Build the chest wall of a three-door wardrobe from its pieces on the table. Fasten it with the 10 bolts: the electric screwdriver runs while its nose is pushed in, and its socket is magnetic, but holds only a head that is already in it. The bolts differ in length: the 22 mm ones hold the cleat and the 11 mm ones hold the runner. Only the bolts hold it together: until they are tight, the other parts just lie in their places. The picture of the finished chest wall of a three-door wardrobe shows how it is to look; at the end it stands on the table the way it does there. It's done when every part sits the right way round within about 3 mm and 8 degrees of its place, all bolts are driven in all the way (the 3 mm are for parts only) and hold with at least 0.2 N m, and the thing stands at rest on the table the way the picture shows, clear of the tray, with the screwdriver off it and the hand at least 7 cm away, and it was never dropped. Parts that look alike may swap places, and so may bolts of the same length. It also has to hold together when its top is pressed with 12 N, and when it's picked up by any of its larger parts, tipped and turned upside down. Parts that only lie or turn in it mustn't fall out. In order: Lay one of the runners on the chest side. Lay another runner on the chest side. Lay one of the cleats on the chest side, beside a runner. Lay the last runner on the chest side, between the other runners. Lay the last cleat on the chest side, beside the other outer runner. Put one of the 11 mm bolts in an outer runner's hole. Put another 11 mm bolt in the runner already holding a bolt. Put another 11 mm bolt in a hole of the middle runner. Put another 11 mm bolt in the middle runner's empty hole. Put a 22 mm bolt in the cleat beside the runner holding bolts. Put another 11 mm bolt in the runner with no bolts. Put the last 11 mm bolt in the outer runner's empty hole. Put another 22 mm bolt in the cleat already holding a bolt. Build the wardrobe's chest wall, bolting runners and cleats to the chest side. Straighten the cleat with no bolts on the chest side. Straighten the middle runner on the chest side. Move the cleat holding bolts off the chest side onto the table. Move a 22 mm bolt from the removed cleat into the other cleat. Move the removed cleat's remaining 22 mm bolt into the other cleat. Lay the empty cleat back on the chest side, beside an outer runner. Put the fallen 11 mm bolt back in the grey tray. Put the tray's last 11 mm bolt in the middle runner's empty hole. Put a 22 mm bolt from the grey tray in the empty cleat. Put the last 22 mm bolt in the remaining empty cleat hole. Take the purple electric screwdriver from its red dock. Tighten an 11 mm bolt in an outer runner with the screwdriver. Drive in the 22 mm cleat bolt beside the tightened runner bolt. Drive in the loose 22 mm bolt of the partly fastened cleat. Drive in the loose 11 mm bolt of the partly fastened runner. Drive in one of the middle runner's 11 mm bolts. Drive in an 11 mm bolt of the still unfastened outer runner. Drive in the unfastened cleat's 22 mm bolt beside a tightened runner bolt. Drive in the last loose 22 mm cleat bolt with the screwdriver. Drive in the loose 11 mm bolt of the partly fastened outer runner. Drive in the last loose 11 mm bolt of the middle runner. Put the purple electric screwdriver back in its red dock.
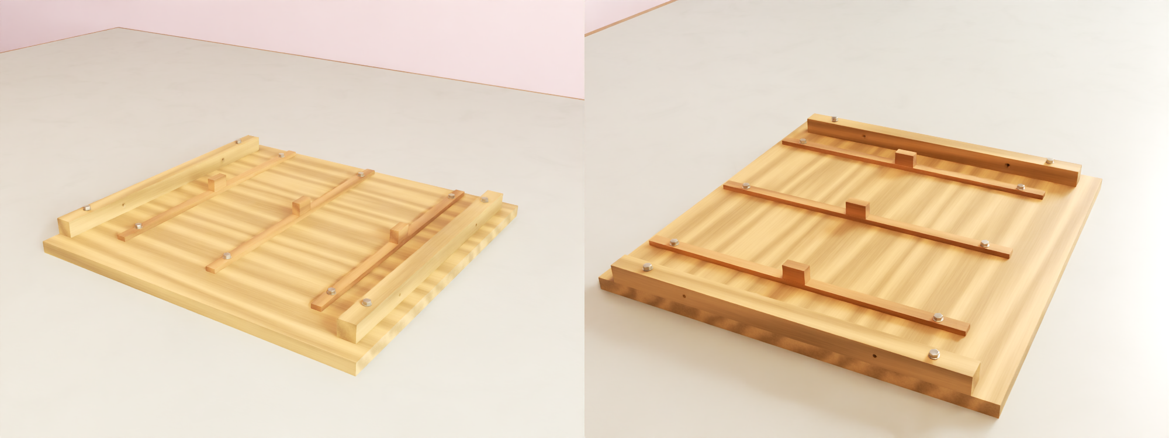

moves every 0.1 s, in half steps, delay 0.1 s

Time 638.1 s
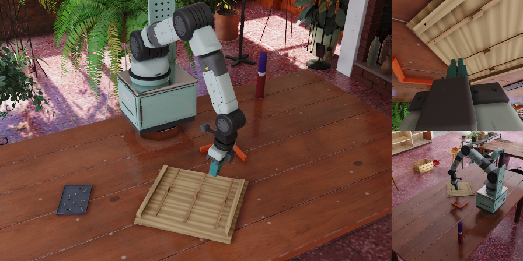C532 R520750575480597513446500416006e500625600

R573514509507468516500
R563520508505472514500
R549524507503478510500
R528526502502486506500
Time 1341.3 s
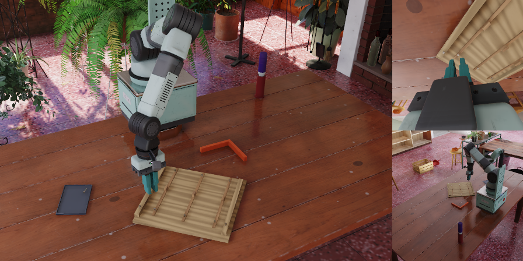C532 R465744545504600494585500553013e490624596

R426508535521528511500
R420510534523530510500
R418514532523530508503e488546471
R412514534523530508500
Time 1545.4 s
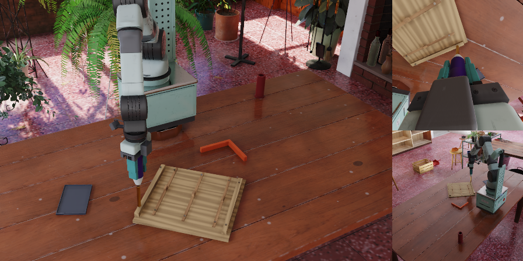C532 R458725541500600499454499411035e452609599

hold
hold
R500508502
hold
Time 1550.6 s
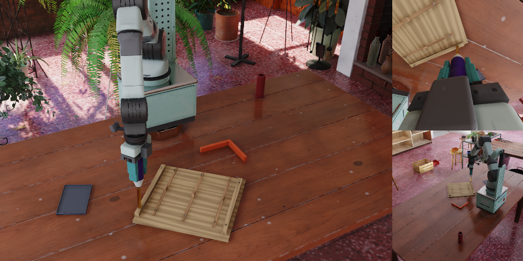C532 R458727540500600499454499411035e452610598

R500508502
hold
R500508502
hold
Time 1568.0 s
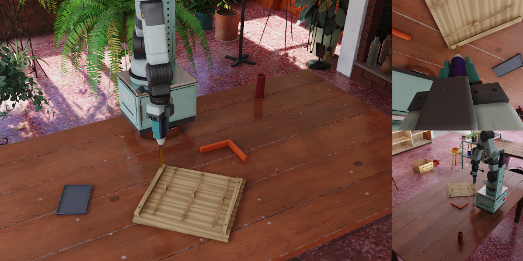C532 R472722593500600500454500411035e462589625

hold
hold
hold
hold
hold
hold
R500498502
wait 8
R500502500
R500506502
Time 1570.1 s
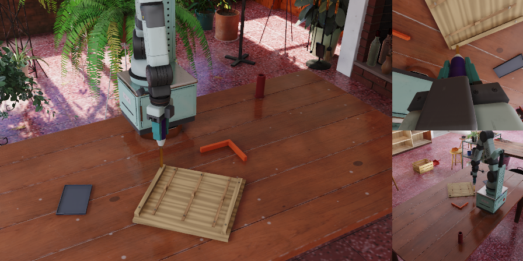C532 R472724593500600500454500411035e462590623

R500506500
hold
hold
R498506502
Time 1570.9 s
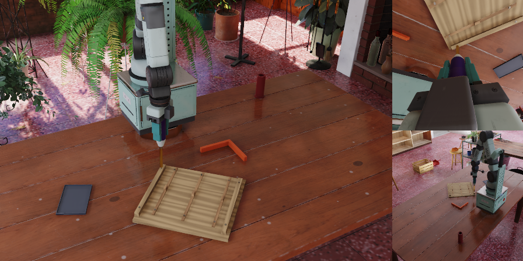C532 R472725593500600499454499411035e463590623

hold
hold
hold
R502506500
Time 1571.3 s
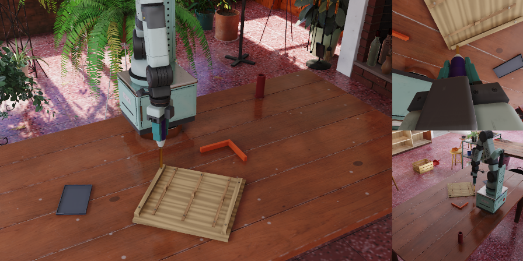C532 R472725593499600499454499411035e463590623

hold
hold
hold
hold
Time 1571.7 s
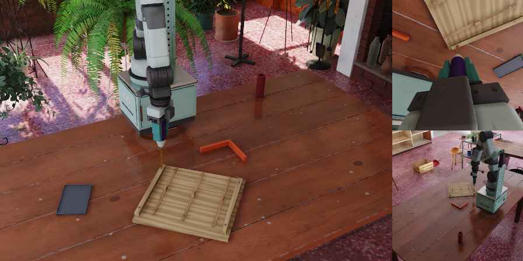C532 R472725593499600499454499411035e463590622

R500504502
hold
hold
hold
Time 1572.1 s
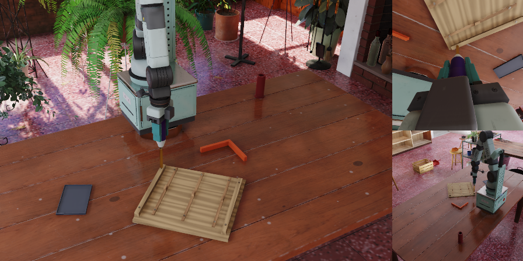C532 R472725593500600499454499411035e463591622

hold
R500506502
R500506502
R500506502
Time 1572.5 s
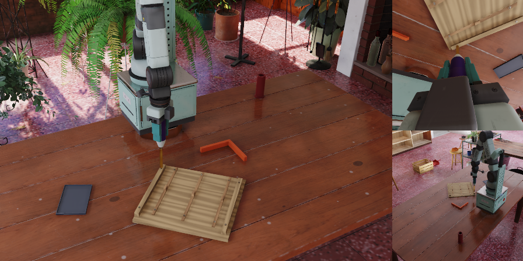C532 R472725593500600499454499411035e463591622

hold
R500506502
hold
hold
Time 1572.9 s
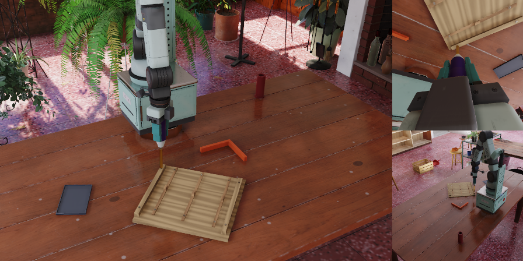C532 R472726593500600499454499411035e463591622

R500506502
hold
hold
R500506502
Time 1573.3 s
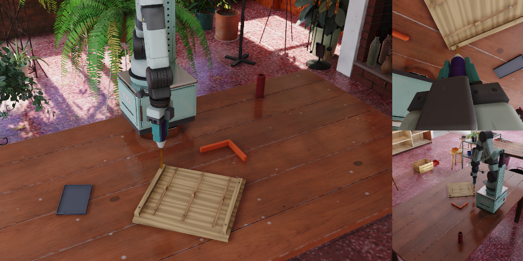C532 R472726593500600499454499411035e463591622

hold
hold
R500506502
hold
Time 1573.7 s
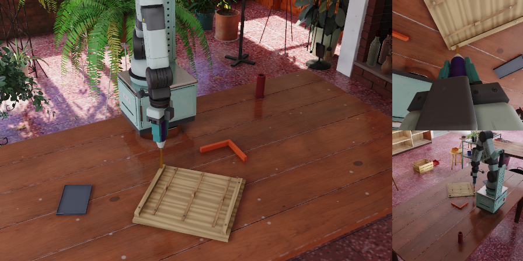C532 R472726593500600499454499411035e463591622

hold
hold
R502506502
hold
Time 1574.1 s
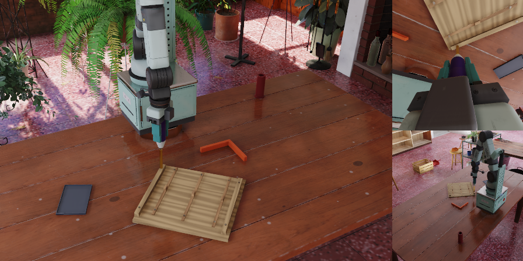C532 R472726593500600499454499411035e463591622

hold
hold
hold
R500506502
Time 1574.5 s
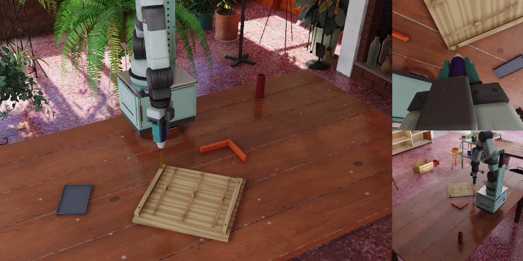C532 R472726593500600500454499411035e463591621

hold
hold
hold
hold
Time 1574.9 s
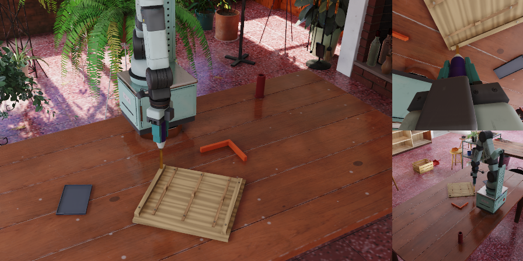C532 R472726593500600499454499411035e463591621

Re491504491
hold
hold
hold
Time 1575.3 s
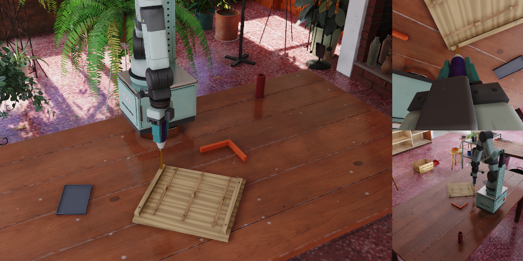C532 R472727593500600499455499411035e462591621

R500504502
R500506502
hold
hold
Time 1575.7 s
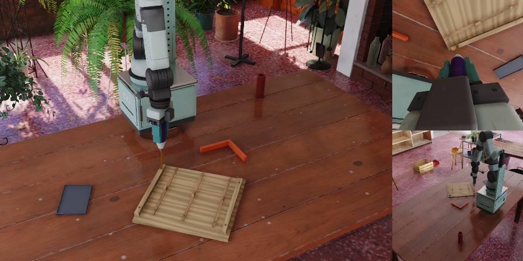C532 R472727593500600499455499411035e462592621

hold
R500506502
hold
hold
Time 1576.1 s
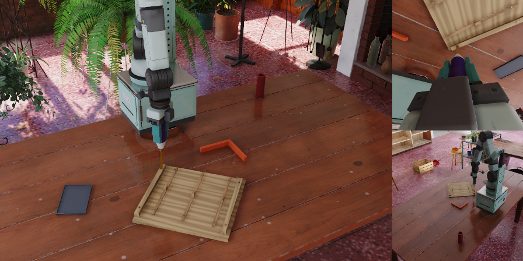C532 R472727593500600499454499411035e462592620

hold
R502506502
hold
hold
R500506502
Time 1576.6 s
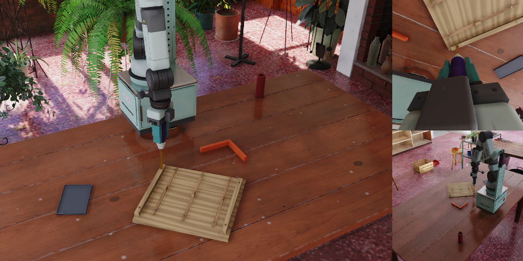C532 R472727593499600499454499411035e463592620

hold
hold
hold
hold
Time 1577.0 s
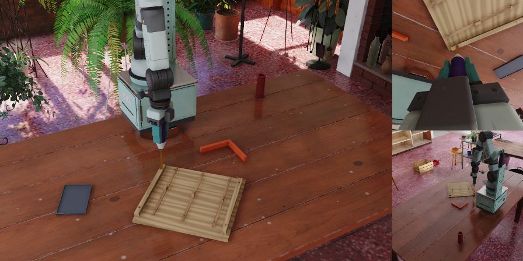C532 R472727593500600499454499411035e463592620

hold
hold
R500508502
hold
R500506502
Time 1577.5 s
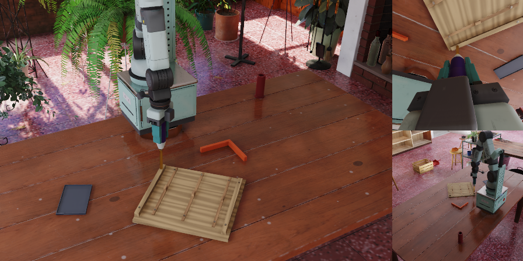C532 R472727593500600499454499411035e463592620

hold
hold
hold
hold
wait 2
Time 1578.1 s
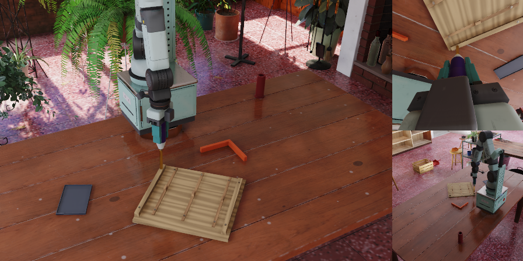C532 R472727593500600499454499411035e462592620

hold
hold
hold
R500500502
R500494502
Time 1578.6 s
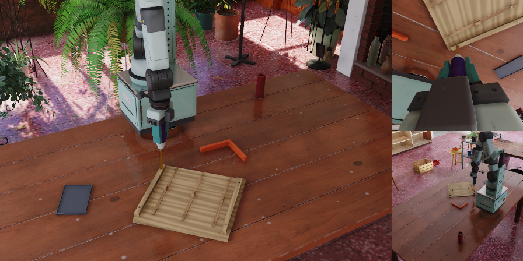C532 R472727593500600499454499411035e462592620

R500494502
hold
hold
hold
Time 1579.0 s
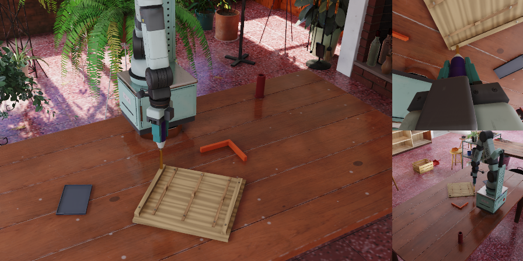C532 R472726593500600499454499411035e462591621

hold
hold
hold
hold
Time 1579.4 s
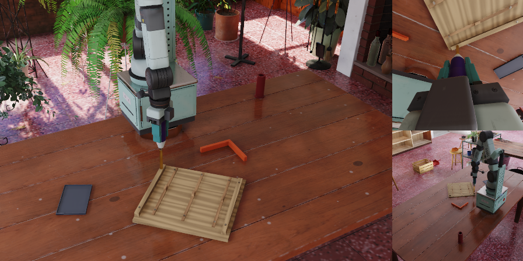C532 R472726593500600499454499411035e462591621

R500504502
R500508502
R500508502
hold
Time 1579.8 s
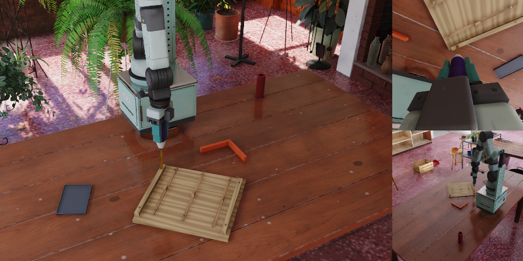C532 R472727593500600499454499411035e462591621

hold
R500506500
hold
hold
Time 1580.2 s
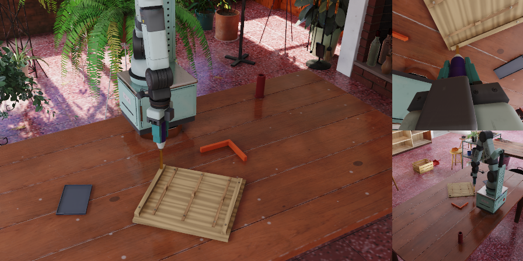C532 R472727593500600499454499411035e462592621

hold
hold
hold
hold
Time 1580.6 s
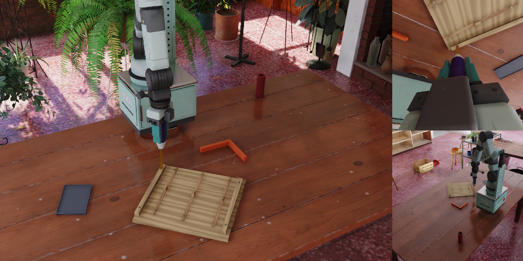C532 R472727593500600499454499411035e462592620

hold
hold
hold
hold
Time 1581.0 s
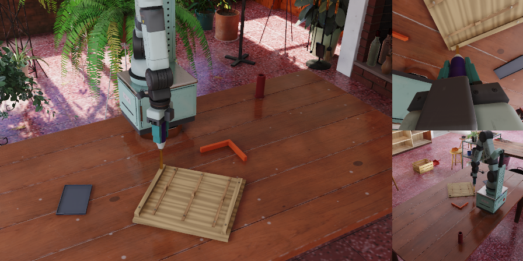C532 R472727593500600499454499411035e462592620

R500502502
R500498502
R500496502
R500498502500498500500
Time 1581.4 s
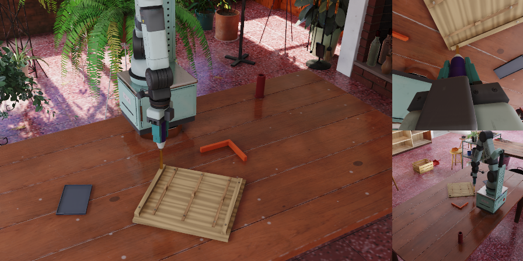C532 R472726593500600499454499411035e462591621

R500500502502496500500
R500500500502494500500
hold
hold
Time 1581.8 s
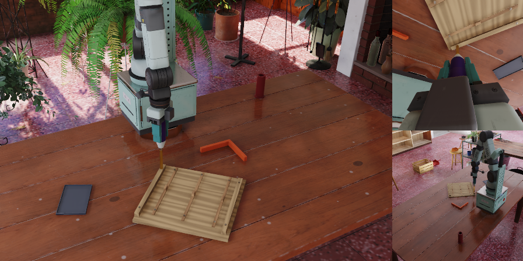C532 R472726593500600499457499410035e462591621

hold
hold
hold
hold
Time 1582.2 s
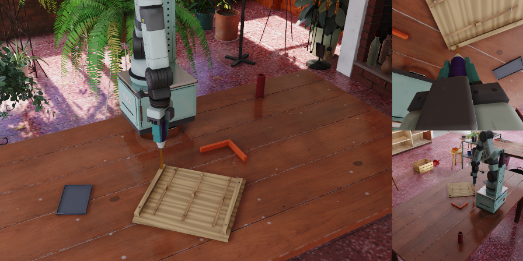C532 R472726593500600499457499410035e462591621

hold
hold
R500486500500498500500
R500468500500496500500
